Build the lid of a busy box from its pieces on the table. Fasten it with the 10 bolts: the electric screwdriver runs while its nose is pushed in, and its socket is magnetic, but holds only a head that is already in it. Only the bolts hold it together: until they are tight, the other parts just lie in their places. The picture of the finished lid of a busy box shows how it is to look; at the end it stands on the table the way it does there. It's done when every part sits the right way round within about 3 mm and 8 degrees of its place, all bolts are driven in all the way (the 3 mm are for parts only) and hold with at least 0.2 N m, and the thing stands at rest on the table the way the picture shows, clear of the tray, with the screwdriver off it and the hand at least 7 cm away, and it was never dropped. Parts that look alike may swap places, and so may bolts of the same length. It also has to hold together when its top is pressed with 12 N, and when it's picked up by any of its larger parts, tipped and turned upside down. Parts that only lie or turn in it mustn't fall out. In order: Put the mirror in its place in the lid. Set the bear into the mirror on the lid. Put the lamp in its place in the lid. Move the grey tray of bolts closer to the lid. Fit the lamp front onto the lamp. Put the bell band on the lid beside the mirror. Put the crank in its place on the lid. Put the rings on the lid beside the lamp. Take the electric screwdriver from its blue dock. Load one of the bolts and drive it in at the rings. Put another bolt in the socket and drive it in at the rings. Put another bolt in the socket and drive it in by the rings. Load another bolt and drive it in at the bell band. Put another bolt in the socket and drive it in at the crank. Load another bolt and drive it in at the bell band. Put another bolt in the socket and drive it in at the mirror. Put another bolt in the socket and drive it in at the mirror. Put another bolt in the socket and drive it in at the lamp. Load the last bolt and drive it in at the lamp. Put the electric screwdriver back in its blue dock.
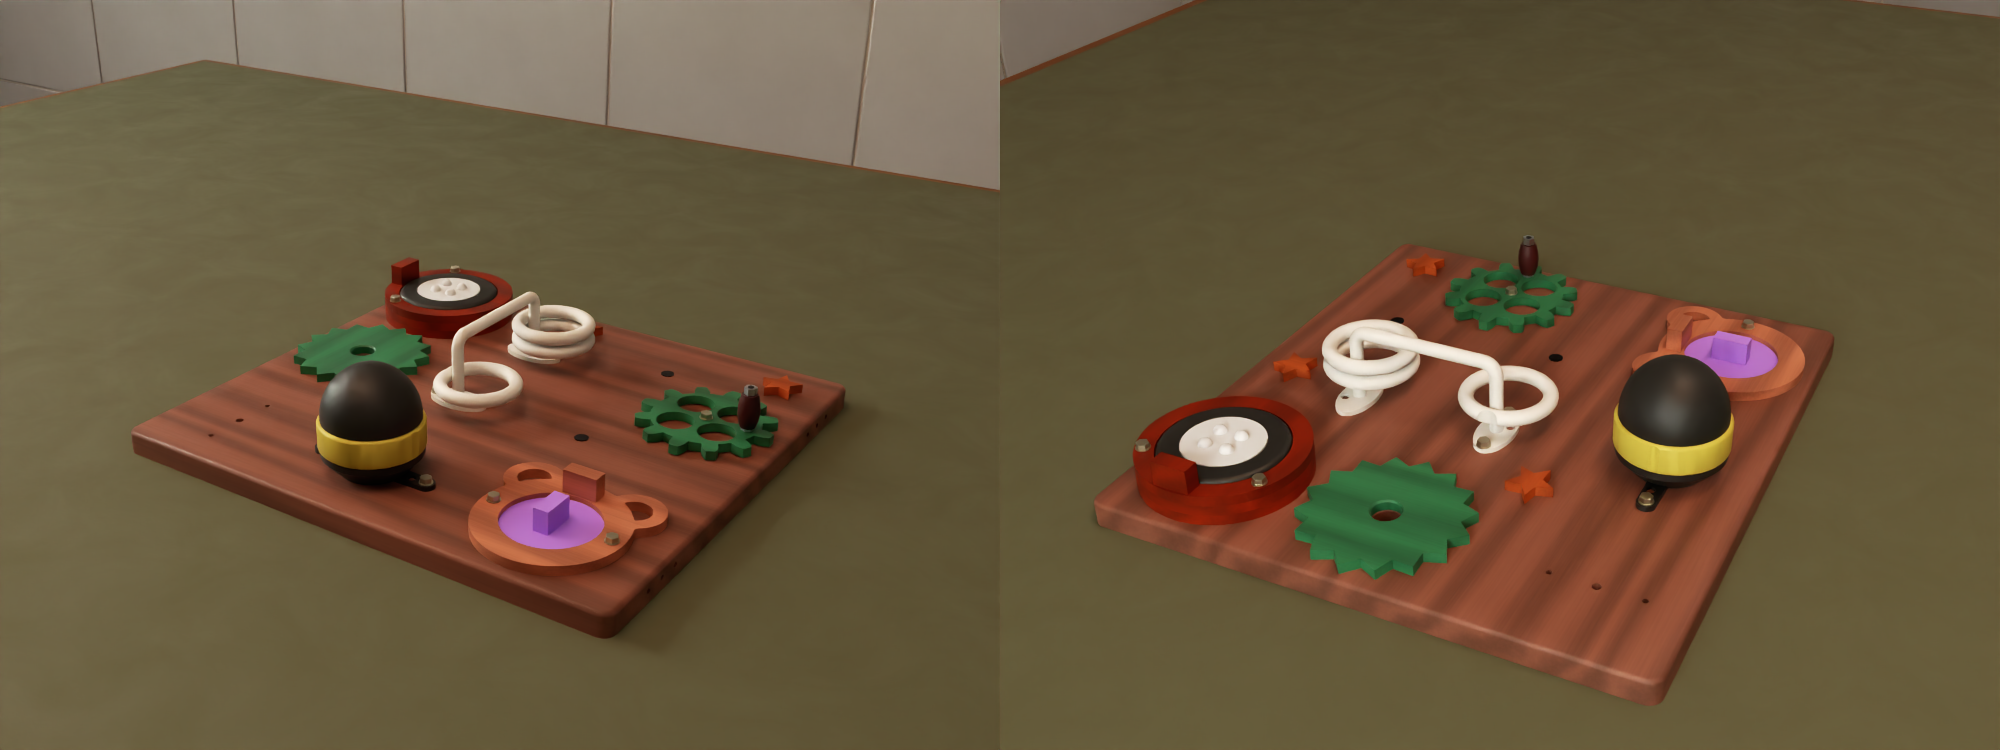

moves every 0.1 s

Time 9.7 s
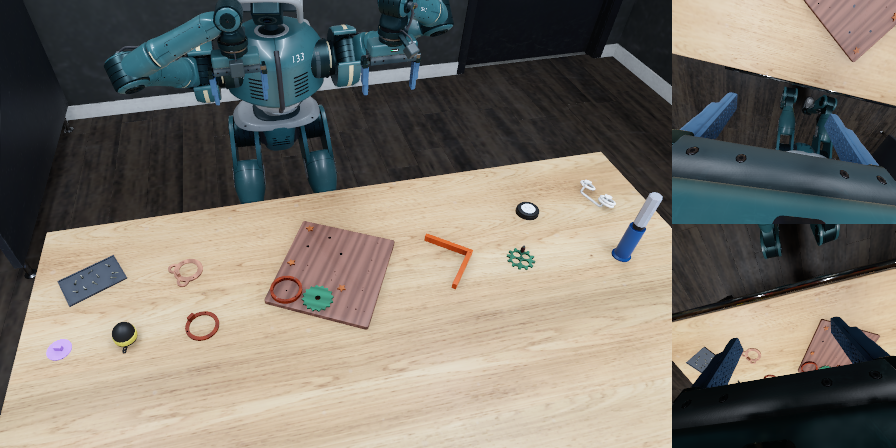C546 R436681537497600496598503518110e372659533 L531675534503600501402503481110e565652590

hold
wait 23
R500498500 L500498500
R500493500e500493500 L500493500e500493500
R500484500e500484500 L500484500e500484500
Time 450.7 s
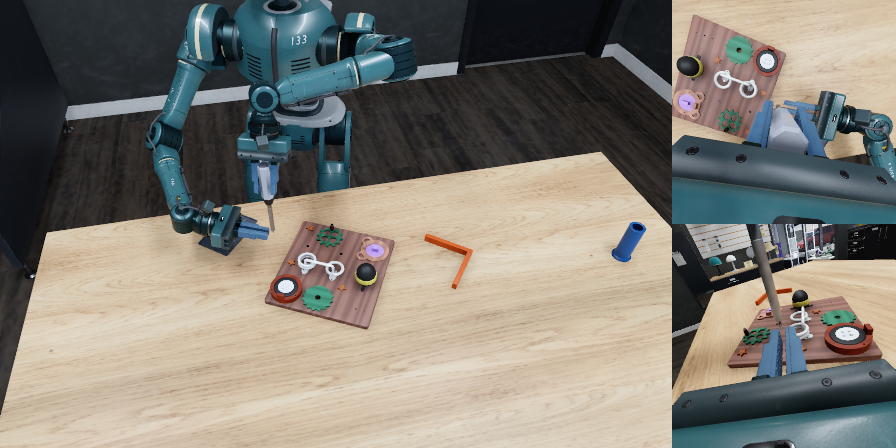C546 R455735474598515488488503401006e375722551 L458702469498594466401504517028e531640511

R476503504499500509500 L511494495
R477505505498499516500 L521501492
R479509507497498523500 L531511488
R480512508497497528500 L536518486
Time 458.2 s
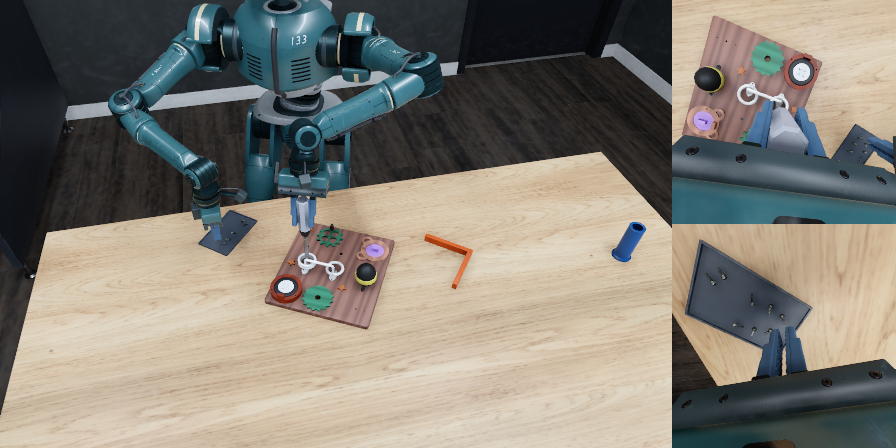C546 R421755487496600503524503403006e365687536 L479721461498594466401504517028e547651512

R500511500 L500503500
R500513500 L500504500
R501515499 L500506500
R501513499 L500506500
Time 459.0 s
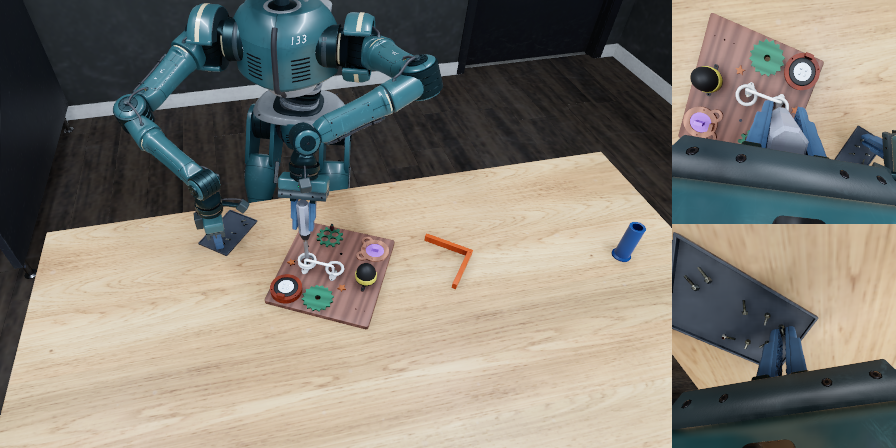C546 R421763487496600502524503403006e366691536 L479724461498594466401504516028e546652511

hold
hold
R500502500500500500497 L501505501
hold
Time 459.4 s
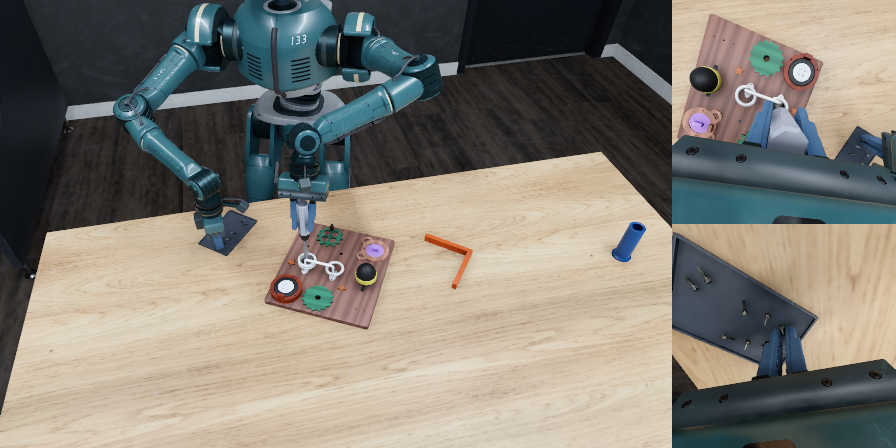C546 R421763487496600502524503403006e366691536 L479724461497594465401503516028e547652511

hold
hold
hold
R500502500500500500497
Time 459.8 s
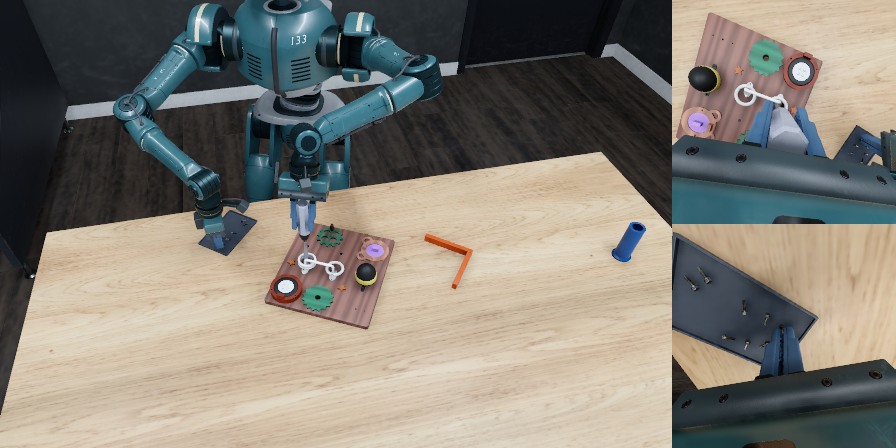C546 R421763487496600502524503403002e366691536 L479724461497594466401503516028e547652512

hold
hold
hold
hold
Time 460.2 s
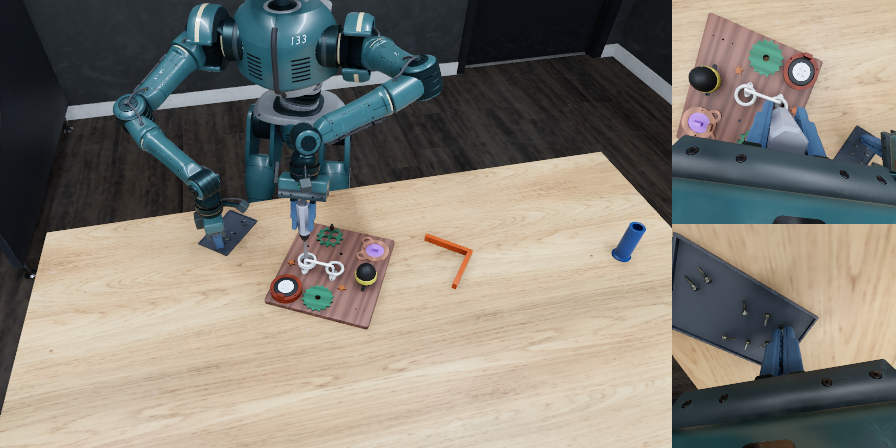C546 R421763487496600502524503403002e366691536 L479724461497594465401503516028e547652512

hold
hold
hold
hold
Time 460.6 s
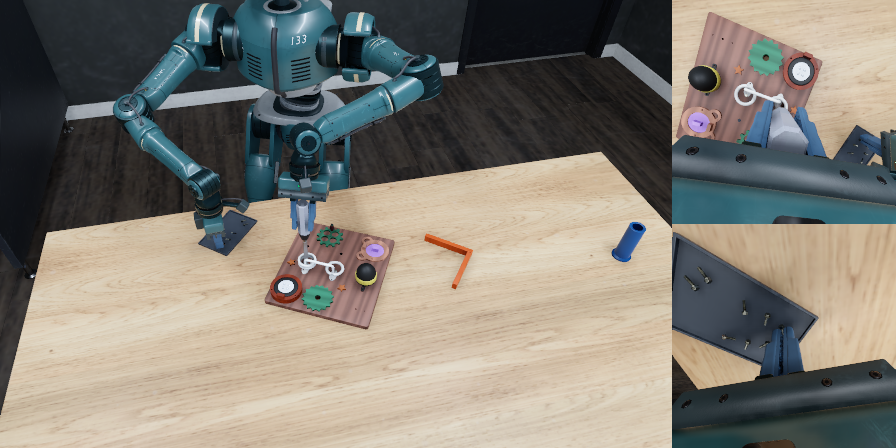C546 R421763487496600502524503403002e366691536 L479724461497594466401503516028e547652512

hold
hold
hold
hold
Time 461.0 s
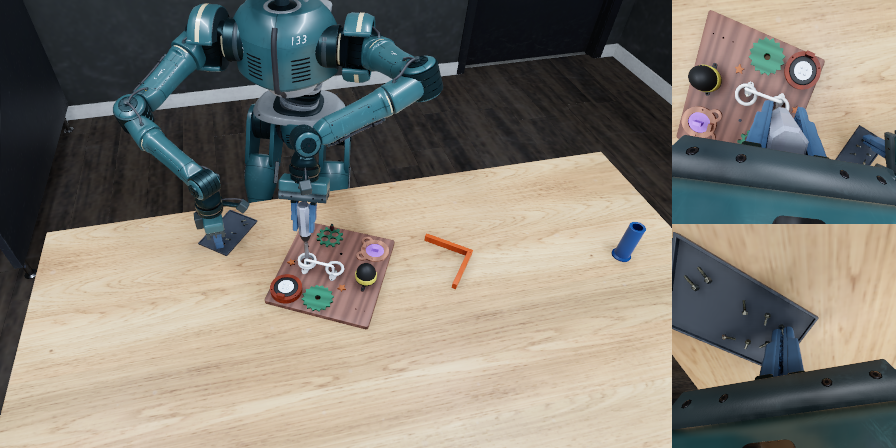C546 R421763487496600502524503403002e366691536 L479725461498594466401503517028e547653511

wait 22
L500499500
hold
L501500498
hold
L502501500
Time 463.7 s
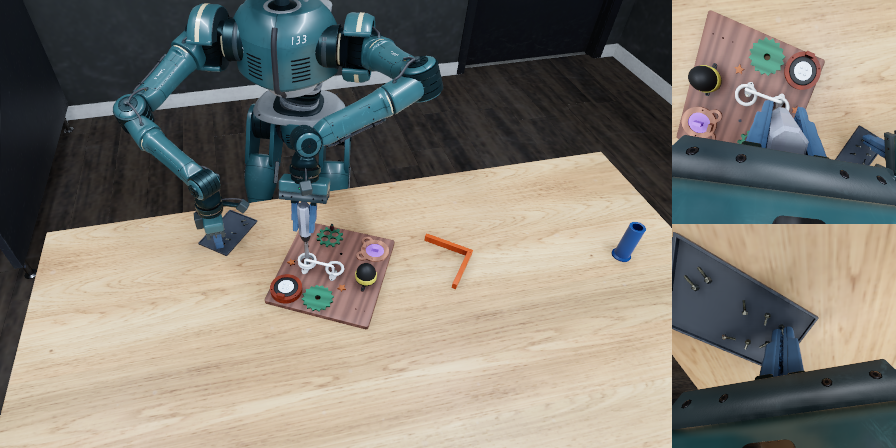C546 R421763487496600502524503403002e366691536 L479725461497594467401503517028e547653511

L502502501
L501502502
L500502502
L499502502
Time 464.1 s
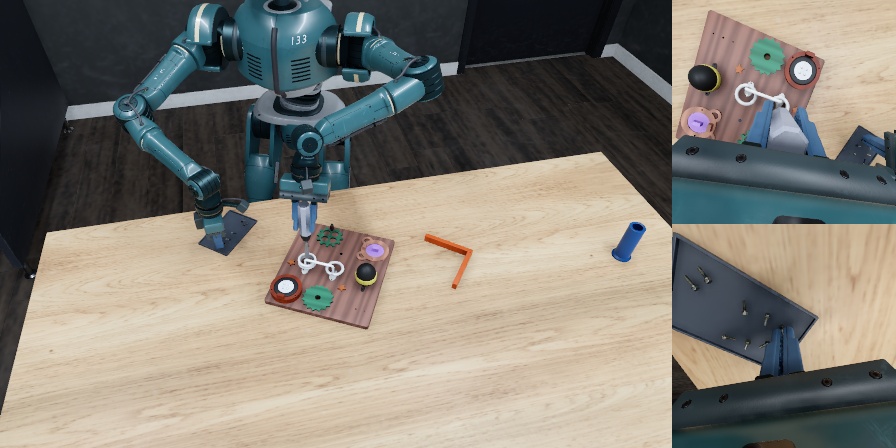C546 R421763487496600502524503403002e366691536 L479725461497594466401503516028e547653512

L498501501
L498502500
L499502499
L499501498
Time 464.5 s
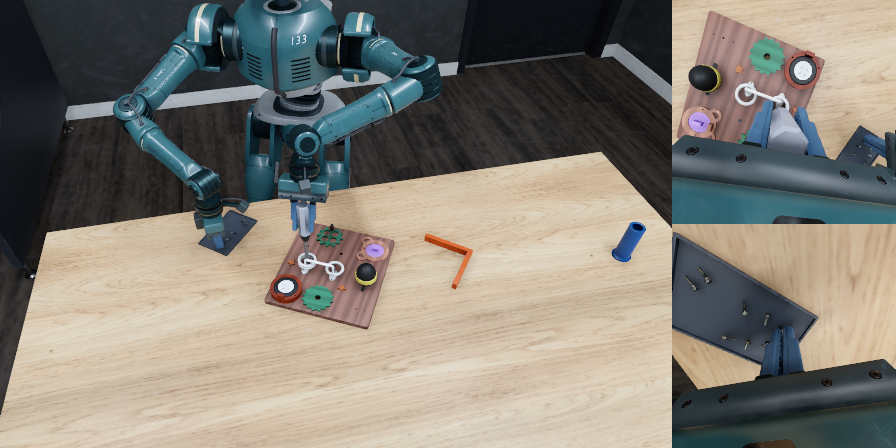C546 R421763487496600502524503403002e366691536 L479725461498594466401504517028e546652511

L500501497
L501501498
hold
L501501500
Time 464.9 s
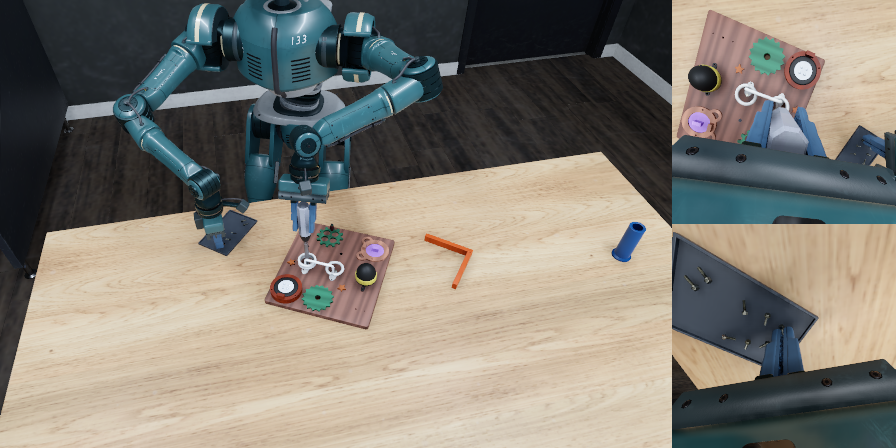C546 R421763487496600502524503403002e366691536 L479725461498594467401503517028e546653511

hold
L500500500
hold
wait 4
Le508534497
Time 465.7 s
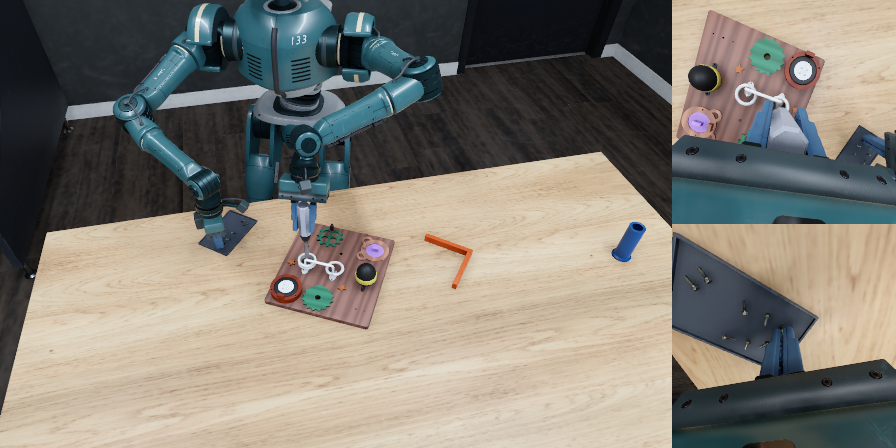C546 R421763487496600502524503403002e366691536 L479725461498594466401503517028e547653511

hold
hold
R500501500 L500501500
R501497500
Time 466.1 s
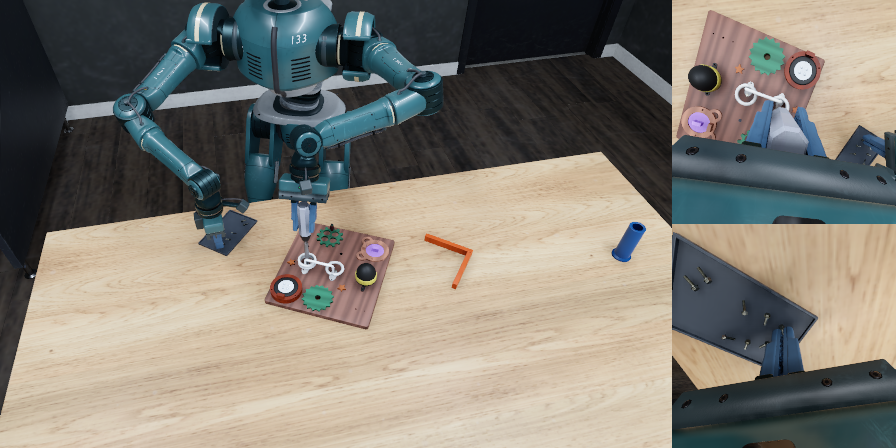C546 R421763487496600502524503403002e366691536 L479725461498594466401503516028e549661511

R502491500500500499500 L500502500
R507484499499502494500 L500504501
R512481497499504489500 L499505501
R519483494499505482500 L499505500
